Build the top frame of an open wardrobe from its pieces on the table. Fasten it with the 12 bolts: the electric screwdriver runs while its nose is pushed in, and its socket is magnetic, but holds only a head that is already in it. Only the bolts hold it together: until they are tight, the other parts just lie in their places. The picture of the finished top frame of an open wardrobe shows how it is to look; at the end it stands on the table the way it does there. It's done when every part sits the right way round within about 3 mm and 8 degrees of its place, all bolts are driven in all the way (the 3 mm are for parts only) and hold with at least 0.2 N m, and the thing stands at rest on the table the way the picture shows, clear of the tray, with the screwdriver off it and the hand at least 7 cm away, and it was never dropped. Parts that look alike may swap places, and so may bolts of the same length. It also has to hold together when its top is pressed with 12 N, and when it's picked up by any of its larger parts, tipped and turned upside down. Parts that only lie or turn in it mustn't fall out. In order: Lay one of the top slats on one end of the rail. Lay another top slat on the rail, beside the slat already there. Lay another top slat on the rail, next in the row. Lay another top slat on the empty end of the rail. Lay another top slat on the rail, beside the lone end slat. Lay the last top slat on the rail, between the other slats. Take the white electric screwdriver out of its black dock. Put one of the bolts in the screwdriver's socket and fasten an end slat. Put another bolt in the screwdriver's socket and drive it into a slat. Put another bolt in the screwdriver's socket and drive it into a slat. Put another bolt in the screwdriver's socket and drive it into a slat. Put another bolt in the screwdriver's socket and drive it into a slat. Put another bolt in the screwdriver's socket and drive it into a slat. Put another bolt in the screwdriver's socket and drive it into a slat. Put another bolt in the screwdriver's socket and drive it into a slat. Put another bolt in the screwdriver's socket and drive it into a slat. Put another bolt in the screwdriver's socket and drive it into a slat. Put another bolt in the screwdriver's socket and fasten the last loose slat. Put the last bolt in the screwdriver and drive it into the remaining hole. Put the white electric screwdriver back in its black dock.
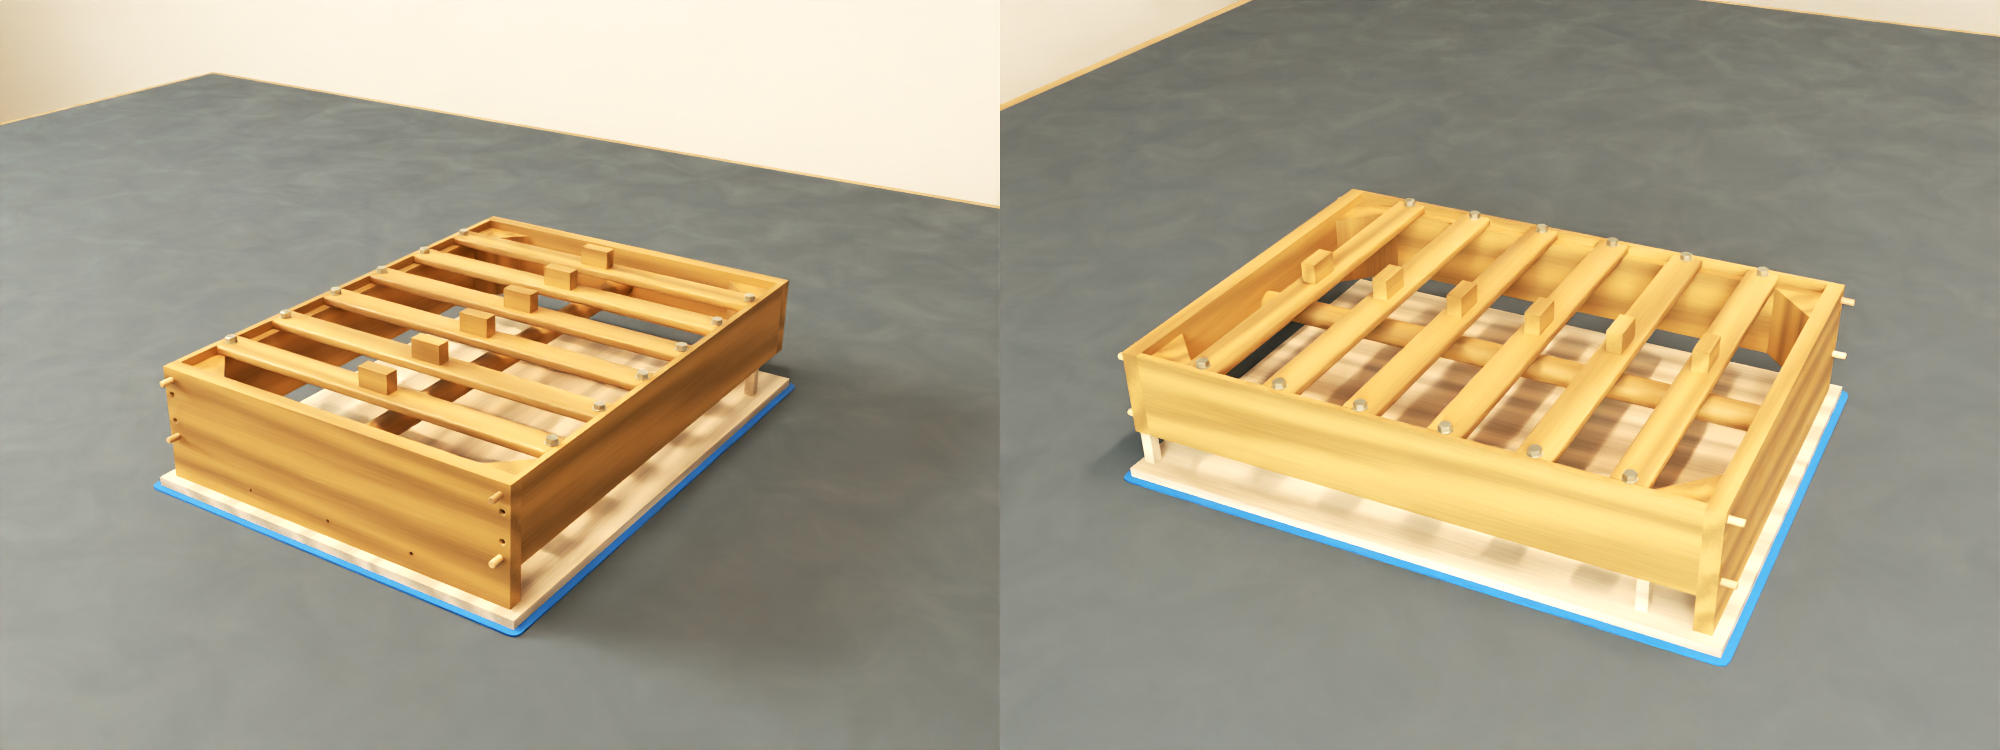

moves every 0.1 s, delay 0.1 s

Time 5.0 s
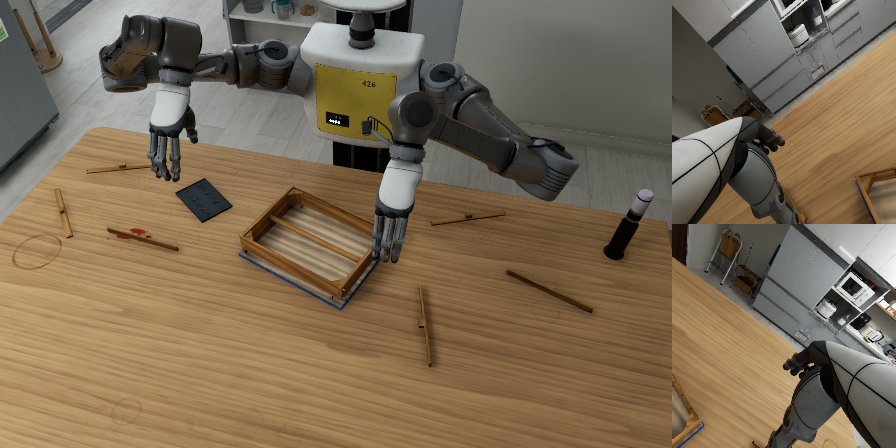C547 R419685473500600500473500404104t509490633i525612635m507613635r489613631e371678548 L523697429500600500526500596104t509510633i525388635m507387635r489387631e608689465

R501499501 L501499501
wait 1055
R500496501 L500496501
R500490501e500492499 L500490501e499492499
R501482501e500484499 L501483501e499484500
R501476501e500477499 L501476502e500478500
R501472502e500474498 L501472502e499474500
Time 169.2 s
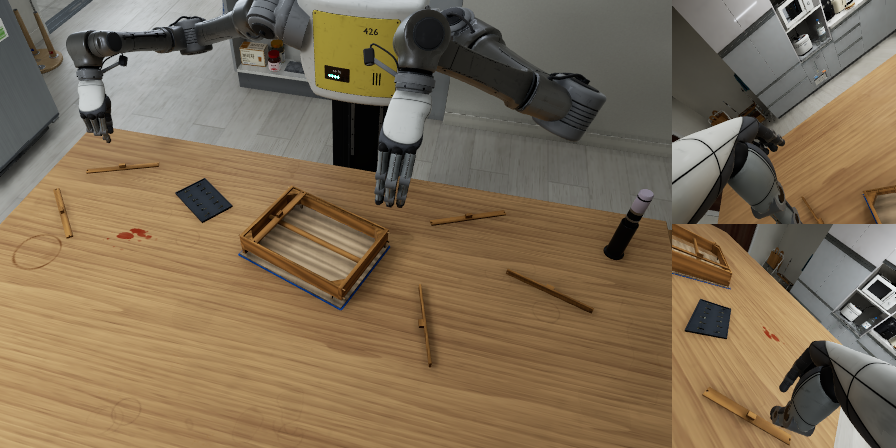C547 R341736557500600500509500400012t515531634i517571636m507547580r489543571e392709644 L523661429500600500526500596104t509510633i525388635m507387635r489387631e609651465

R502535500
R502525501
R502513501
hold
hold
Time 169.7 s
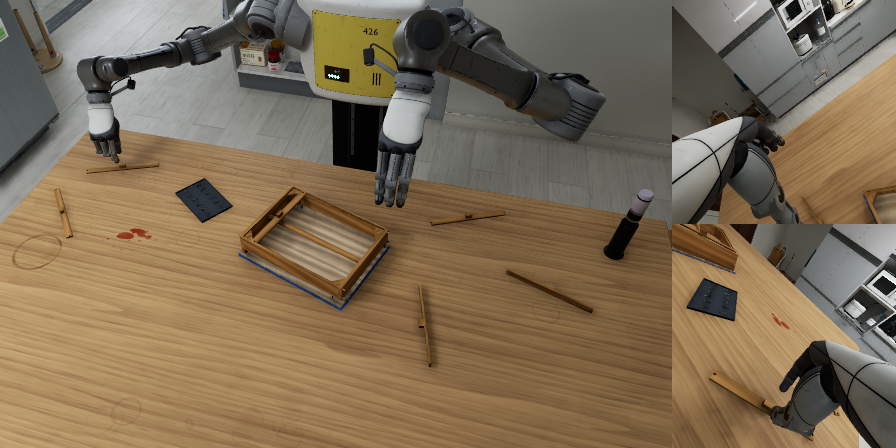C547 R342752557500600500509500400012t515531634i517571636m507547580r489543571e396716643 L523661429500600500526500596104t509510633i525388635m507387635r489387631e609651465

hold
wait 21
R501500500
R501505500
R502511500
R502513500
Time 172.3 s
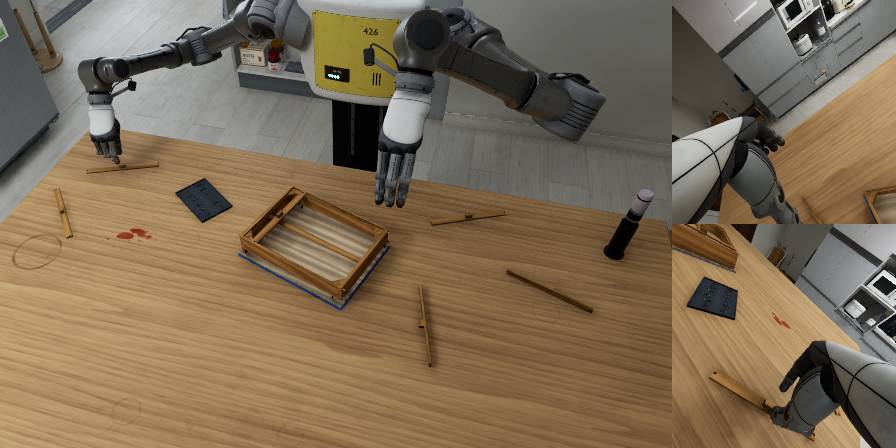C547 R342753557499600500509500400012t515531634i517571636m507547580r489543571e396716643 L523661429500600500526500596104t509510633i525388635m507387635r489387631e609651465

R502512501
R501511501
R501509501
R501505501
R501501501
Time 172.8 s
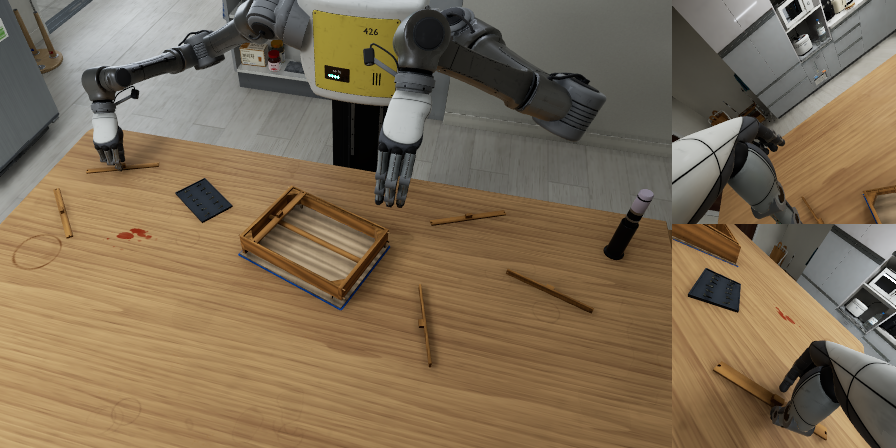C547 R342760556500600500509500400012t515531634i517571636m507547580r489543571e398719643 L523661429500600500526500596104t509510633i525388635m507387635r489387631e609651465

hold
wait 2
Ri500498500
Rt501504500i500495500
Ri500495500
Ri500494500
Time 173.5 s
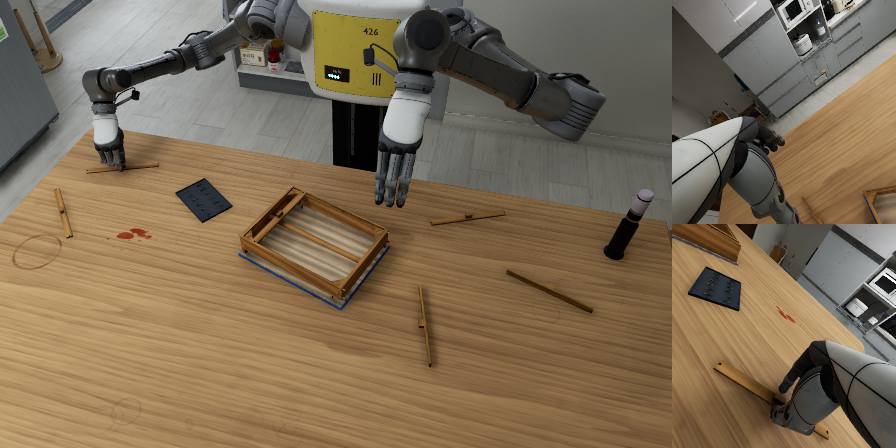C547 R342760557499600500509500400008t516533634i517568636m507547580r489543571e398719643 L523661429500600500526500596104t509510633i525388635m507387635r489387631e609651465

Rt501503500i501494500
Ri501494500
Rt501503501i501494500
Rt500503501i500494500
Rt501504500
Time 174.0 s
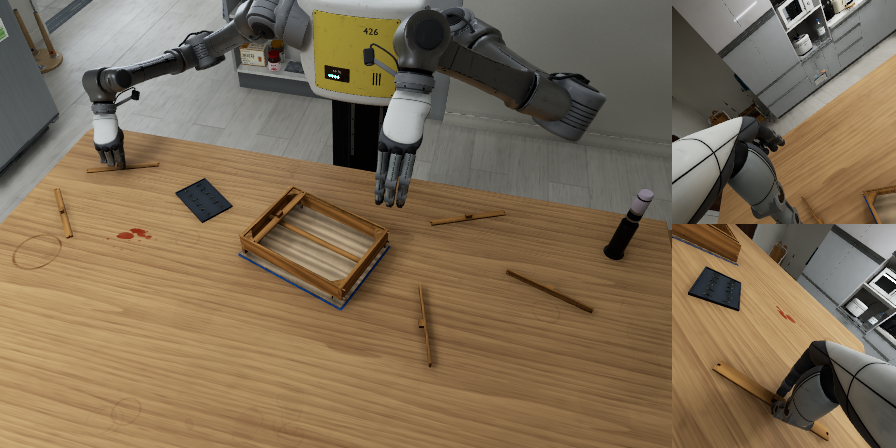C547 R342760557499600500509500400000t516537635i518559636m507547580r489543571e398719643 L523661429500600500526500596104t509510633i525388635m507387635r489387631e609651465

Rt501505498i501494498
Rt501516494i503483493m500500497r500501498
Rt503526489i505474487r500500497
Rt503530487i506471485m500500496r500500497
Rt503530487m500500497r500500497
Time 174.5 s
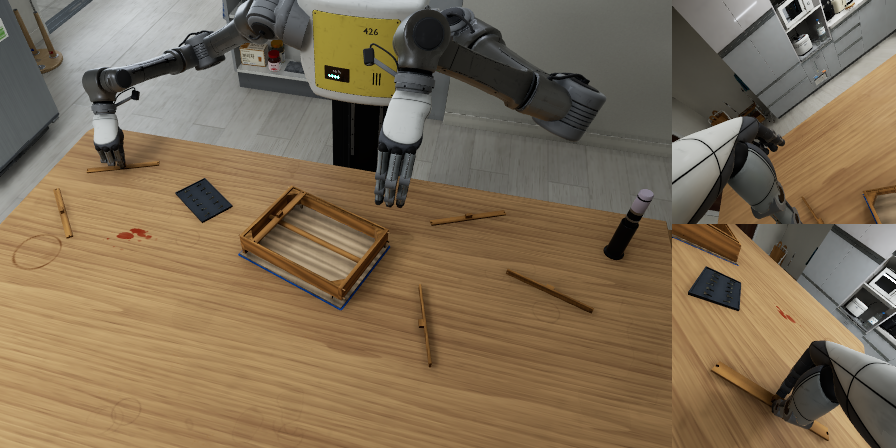C547 R342760557499600500509500400000t517539634i518556635m507547578r489544569e398719643 L523661429500600500526500596104t509510633i525388635m507387635r489387631e609651465

Rt503529487m500500497r500500497
Rt503529487m500500497r500500497
Rt503529487m500500497r500501497
Rt503529487m500500497r500501497
Rt503529487m500500497r500501497
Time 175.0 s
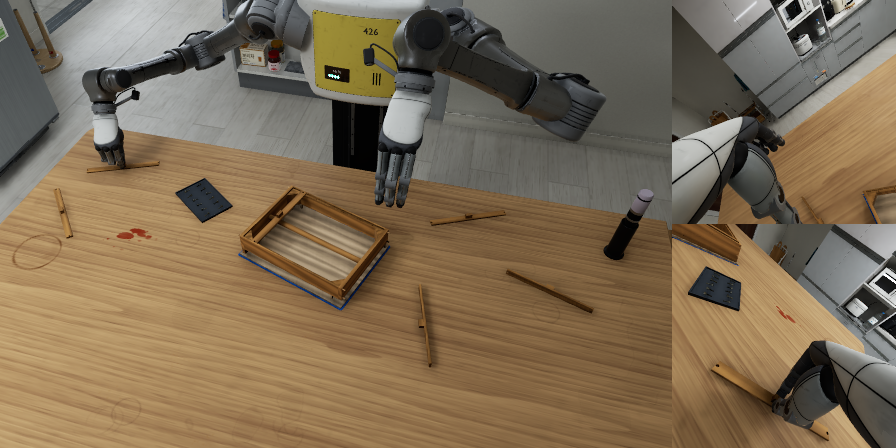C547 R342760557499600500509500400000t517539634i518557636m507547573r489544564e398719643 L523661429500600500526500596104t509510633i525388635m507387635r489387631e609651465

Rt503529488m500500497r500501497
Rt503529488m500501497
Rt503529487r500501499
Rt503529487m500501498r500501499
Rt503529487
Rt503529487
R501495500t503529487
